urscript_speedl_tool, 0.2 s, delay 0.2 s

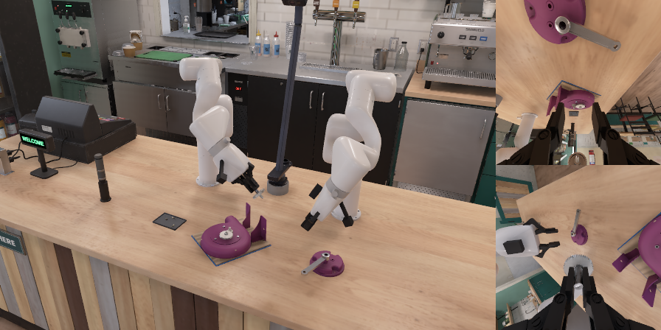R 13 682 1235, 65 70 -29, -62 71 32, 11. L 208 763 1143, -44 88 19, -42 -1 -91, 40. Camera 962, 0 44 90, 100 0 0

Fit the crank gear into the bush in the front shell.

speedl(in_tool([0.000, 0.003, 0.002, 0.05, -0.02, -1.71]), a=5) # right
rq_move(255) # right
speedl(in_tool([0.087, 0.008, 0.036, 0.02, 0.68, 0.04]), a=5) # left
rq_move(142) # left
